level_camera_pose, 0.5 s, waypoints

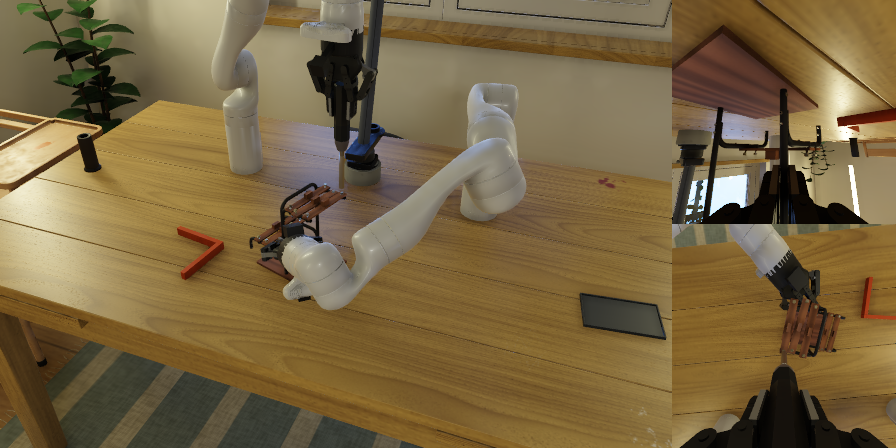R 7 436 1030, -1 100 0, -89 -1 45, 30. L -110 718 977, -30 42 86, -95 -1 -32, 6. Camera 814, 0 57 82, 100 1 0
R502609508499600500411499545030 L473679494470542586405499468006

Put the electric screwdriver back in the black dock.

R499607513500600500411500545000 L473682494470543585405500467000
